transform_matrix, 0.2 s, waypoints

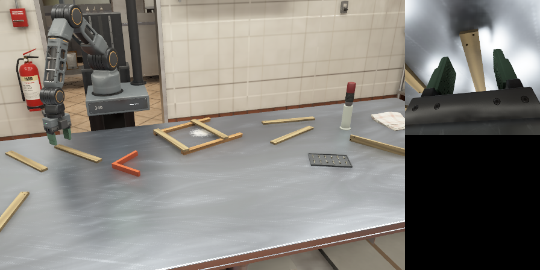R 406 -208 46, 1 -1 -100, -68 73 -1, 60. Base. Camera 1878 52 638, -89 22 -40, 25 97 -2
matrix: -0.734 -0.679 0.011 0.406 -0.679 0.734 -0.007 -0.208 -0.003 -0.013 -1.000 0.046; gripper: 0.060
base: 0.000 0.000 0.000

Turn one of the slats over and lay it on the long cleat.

matrix: -0.735 -0.678 0.011 0.410 -0.678 0.735 -0.006 -0.205 -0.004 -0.012 -1.000 0.032; gripper: 0.042
